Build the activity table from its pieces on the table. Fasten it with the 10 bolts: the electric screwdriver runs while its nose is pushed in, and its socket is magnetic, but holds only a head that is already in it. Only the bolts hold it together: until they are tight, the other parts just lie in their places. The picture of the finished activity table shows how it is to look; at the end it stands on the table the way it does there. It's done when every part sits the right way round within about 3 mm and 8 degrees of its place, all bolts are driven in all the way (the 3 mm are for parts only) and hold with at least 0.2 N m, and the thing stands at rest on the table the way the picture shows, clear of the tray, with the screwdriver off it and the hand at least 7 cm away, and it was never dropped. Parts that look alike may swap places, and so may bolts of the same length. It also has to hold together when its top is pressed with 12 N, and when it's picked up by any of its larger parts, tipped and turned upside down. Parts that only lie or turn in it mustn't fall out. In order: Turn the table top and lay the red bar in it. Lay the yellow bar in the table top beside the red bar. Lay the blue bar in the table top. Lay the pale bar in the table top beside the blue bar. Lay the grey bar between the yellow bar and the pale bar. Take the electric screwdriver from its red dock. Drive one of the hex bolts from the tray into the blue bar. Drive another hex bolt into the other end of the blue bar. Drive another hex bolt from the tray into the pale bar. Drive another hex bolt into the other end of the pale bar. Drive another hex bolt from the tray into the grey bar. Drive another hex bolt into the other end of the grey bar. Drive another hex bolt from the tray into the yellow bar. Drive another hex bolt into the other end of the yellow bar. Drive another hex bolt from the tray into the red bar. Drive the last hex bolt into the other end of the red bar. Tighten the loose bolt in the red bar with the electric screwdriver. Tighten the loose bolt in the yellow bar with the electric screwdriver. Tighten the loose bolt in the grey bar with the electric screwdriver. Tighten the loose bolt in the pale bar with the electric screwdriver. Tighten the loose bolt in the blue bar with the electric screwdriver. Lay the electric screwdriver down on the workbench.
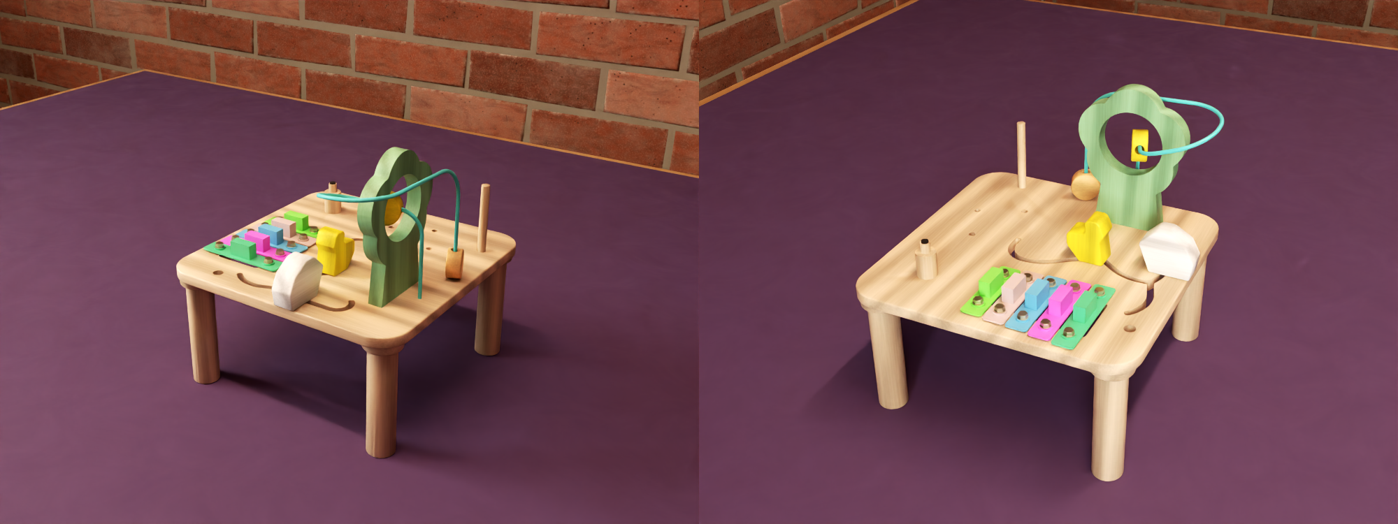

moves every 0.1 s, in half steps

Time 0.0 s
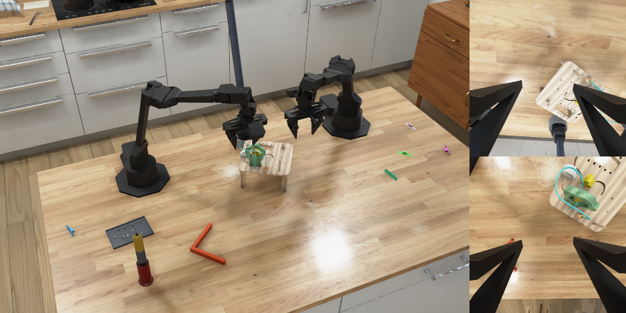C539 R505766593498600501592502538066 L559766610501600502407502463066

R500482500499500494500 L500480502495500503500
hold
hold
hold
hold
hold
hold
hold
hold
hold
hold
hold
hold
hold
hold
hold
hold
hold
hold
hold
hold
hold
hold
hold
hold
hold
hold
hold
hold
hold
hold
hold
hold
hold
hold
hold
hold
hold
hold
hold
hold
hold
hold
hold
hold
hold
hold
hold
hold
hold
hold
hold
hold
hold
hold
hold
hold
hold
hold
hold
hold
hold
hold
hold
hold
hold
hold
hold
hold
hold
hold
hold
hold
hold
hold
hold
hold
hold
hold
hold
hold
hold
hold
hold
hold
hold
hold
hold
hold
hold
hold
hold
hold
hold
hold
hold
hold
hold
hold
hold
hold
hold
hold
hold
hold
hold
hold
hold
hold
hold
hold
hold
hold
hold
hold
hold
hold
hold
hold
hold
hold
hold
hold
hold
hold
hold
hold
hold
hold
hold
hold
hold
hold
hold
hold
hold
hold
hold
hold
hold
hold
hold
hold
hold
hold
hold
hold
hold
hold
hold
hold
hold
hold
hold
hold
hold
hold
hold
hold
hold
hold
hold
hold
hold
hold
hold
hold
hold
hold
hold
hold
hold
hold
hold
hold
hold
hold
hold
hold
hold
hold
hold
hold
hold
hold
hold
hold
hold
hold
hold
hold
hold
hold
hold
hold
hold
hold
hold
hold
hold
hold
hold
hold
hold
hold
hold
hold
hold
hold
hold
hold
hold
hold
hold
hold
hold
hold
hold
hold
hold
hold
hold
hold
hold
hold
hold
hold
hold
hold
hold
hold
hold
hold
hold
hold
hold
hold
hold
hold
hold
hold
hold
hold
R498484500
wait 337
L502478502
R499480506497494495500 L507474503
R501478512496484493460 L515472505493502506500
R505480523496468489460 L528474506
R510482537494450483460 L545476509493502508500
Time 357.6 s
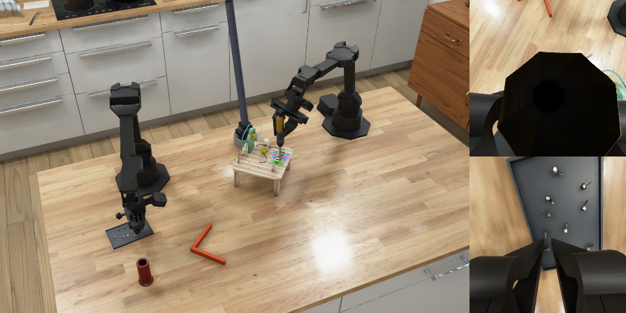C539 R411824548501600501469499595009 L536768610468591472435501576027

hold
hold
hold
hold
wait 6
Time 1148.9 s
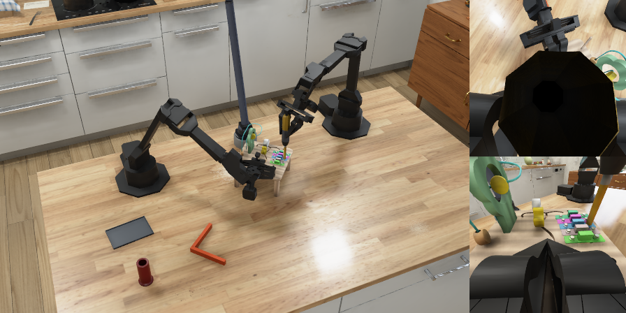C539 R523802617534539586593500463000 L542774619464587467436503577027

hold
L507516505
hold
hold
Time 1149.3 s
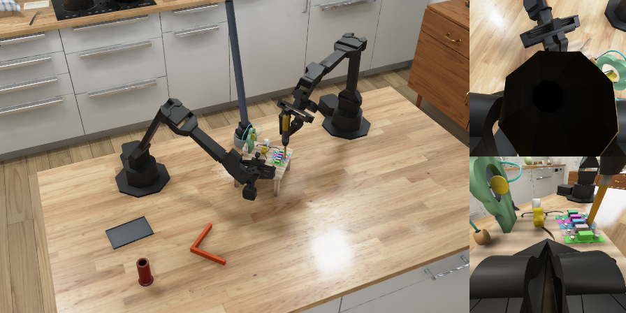C539 R523802617534539586593500463000 L542774619464587467436502576027

hold
hold
hold
L505516505
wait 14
L502508502
L497498496
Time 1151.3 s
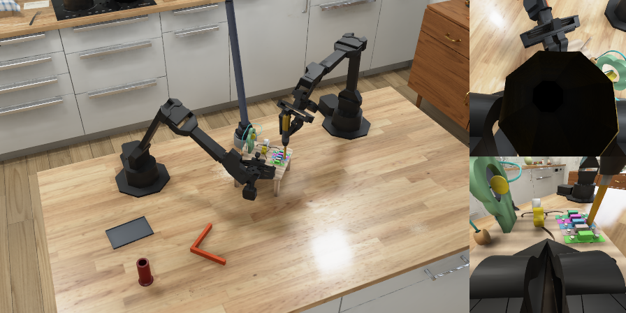C539 R523802617534539586593500463000 L542774619464587467436502577027

L494484491
L491474486
L490466482
L488460480
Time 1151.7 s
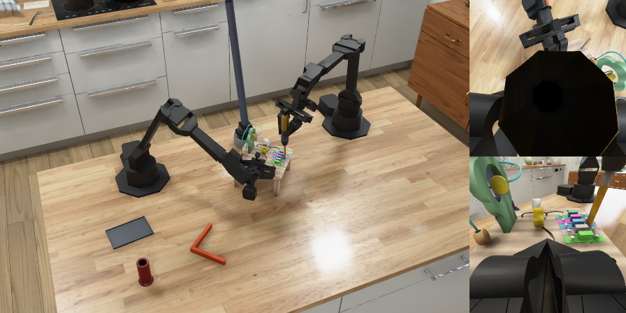C539 R523802617534539586593500463000 L541773618466589470436502577027

L490450484
L494440491
L496436493
L496442493
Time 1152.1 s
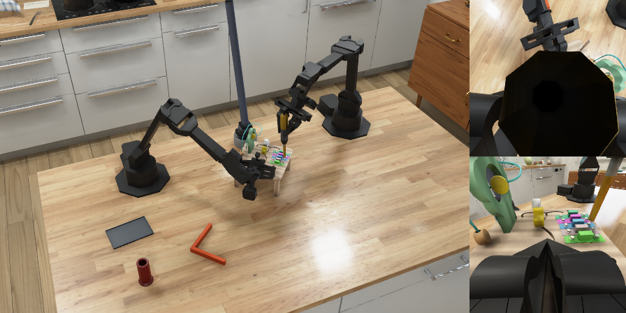C539 R523802617534539586593500463000 L540771617468590471436502577027

L494452491
L491456486
L487464478
L484470475
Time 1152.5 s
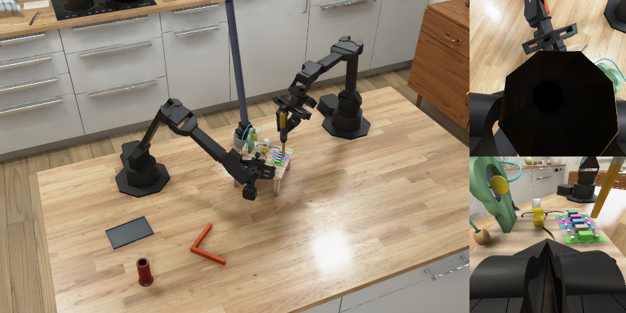C539 R523802617534539586593500463000 L539768616467590471436502577027

L484470475
L487470478
L492472481
L495472485
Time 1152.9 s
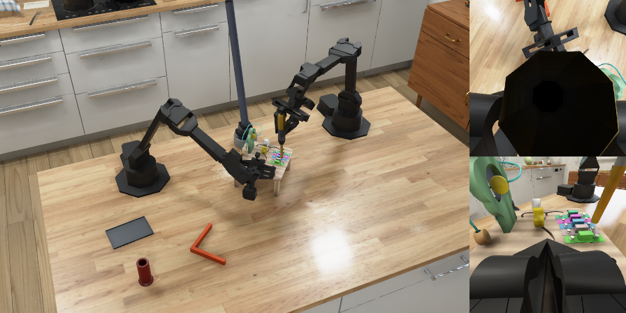C539 R523802617534539586593500463000 L538769614467590471437502577027

L500472490
L505472495
L508470498
hold
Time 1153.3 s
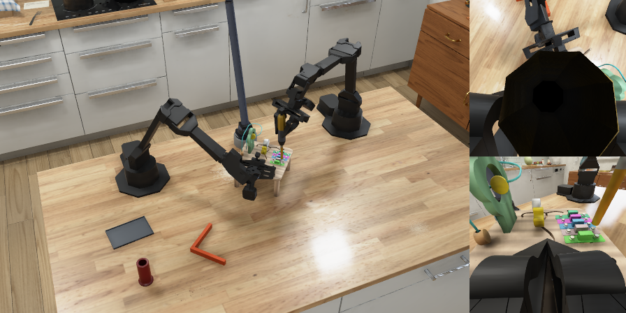C539 R523802617534539586593500463000 L538769614467590471436502577027

L506470501
hold
hold
hold
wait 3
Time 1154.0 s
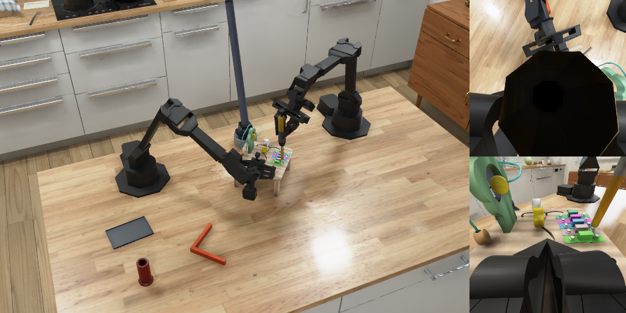C539 R523802617534539586593500463000 L538770614468590471436502577027

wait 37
L504460501
L507462503
L509464504
L509462504
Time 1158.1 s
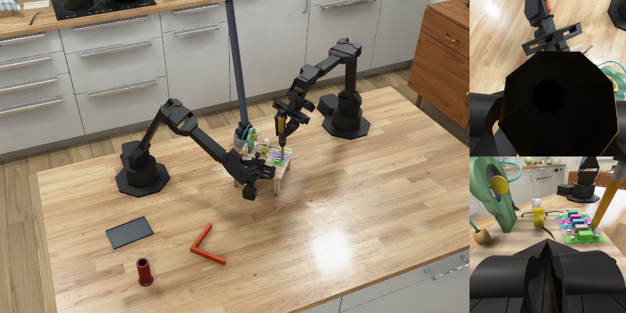C539 R523802617534539586593500463000 L539771614468590472436501577027

L509460502
L506462501
L507464503
L507464503
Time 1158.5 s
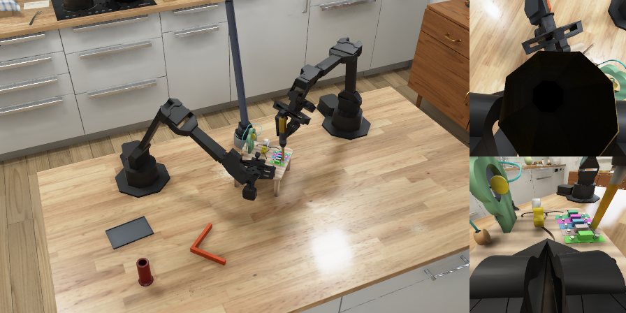C539 R523802617534539586593500463000 L539772614468590471436502577027

L507468503
L507470503
L507474503
hold
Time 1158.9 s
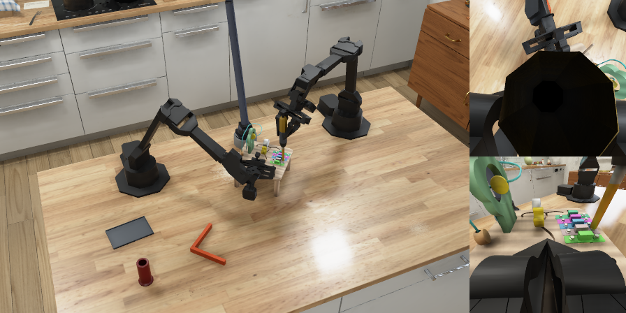C539 R523802617534539586593500463000 L539772615467589470436502577027

L507476503
hold
hold
hold
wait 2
